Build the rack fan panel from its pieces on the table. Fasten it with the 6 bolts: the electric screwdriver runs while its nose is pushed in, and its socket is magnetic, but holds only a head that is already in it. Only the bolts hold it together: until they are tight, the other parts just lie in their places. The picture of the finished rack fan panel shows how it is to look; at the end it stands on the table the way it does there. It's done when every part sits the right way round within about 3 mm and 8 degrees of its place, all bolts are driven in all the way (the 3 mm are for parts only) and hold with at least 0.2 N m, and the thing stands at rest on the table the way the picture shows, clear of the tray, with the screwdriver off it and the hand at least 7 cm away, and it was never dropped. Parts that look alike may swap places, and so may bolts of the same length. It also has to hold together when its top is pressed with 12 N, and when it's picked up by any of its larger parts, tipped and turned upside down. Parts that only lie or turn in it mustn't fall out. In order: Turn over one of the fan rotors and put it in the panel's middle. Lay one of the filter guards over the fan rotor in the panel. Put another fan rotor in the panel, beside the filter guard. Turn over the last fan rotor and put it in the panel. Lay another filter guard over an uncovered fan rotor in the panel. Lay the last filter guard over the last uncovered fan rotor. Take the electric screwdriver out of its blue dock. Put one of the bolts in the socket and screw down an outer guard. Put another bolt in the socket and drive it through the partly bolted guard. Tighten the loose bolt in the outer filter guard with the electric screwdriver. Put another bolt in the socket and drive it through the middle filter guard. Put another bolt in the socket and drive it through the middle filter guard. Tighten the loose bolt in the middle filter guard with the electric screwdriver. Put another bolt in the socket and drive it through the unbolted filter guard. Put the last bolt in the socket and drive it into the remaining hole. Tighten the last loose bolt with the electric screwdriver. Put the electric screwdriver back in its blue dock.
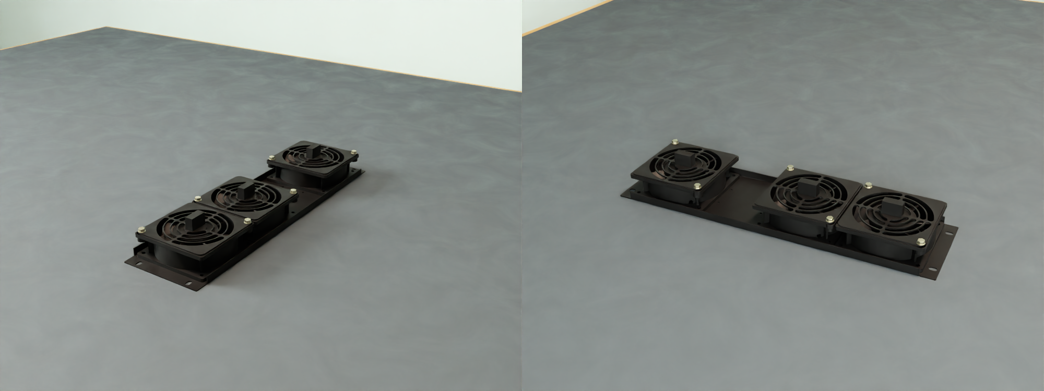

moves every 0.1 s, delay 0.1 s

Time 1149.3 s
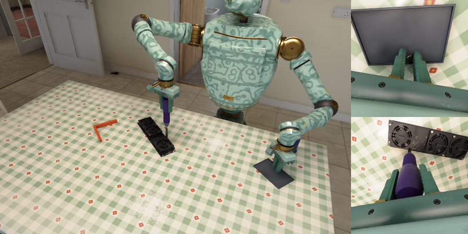C535 R490652481499600499420500560037e461572542 L616701433500600500476500597016e674646477

R499499499
R500499499
R501499500
R501499501
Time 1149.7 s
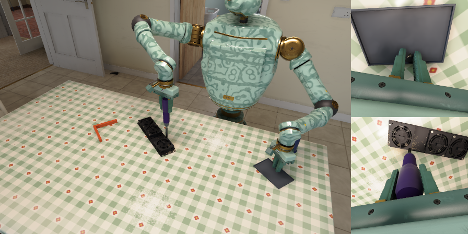C535 R490652481499600500420499560037e461573541 L616701433500600500476500597016e674646477

hold
hold
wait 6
L500500501500501500497
L500500501500501500496
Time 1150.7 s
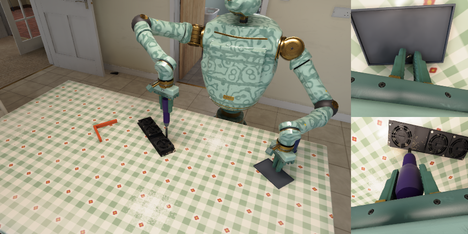C535 R490652481499600500420499560037e461573541 L616701433500600500476500597013e674646477

L500499501500500500500
L500499500500499500497
hold
L500500500500500500497
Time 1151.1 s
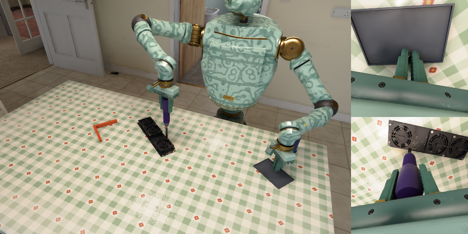C535 R490652481499600500420499560037e461573541 L616700433500600500476500597007e674646477

hold
hold
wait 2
L501500501500500500509
hold
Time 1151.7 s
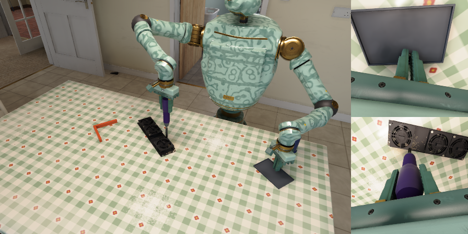C535 R490652481499600499420499560037e461573541 L616701433500600500476500597006e674646477

hold
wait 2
L500500500500500500509
hold
hold
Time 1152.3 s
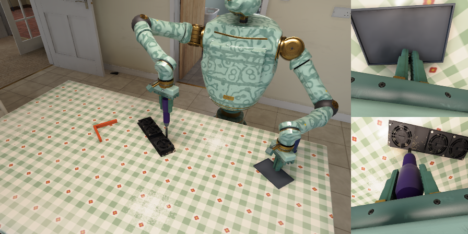C535 R490652481499600499420499560037e461573541 L616701433500600500476499597007e674646477

hold
hold
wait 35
R500501500 L497499500
R500502500 L495499500
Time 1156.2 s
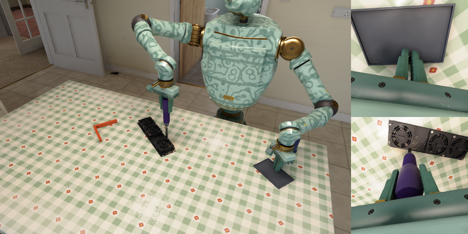C535 R490652481499600500420499560037e461573541 L616700433500600500476500597007e674646477

R500503501 L494499499
R500503501 L493499499
L493499499
L494500499500500500515
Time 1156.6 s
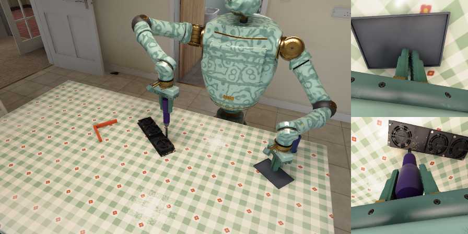C535 R490653481499600499420500560037e461573541 L612700433500600500476500597009e671646476

R500502500 L497500500500500500509
L500499500500500500497
hold
L500499500500500500497
